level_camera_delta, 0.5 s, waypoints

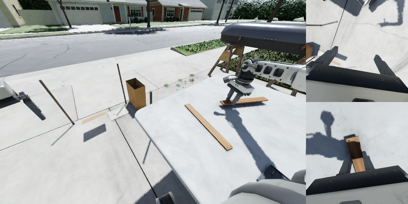R 460 388 477, 0 100 0, -14 0 99, 32. L -392 244 177, 0 100 0, -64 0 -77, 110. Base. Head -20 40. Camera 426, 0 64 77, 100 0 0

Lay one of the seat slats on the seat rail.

R390473473500499500490 L500500500 B500500500
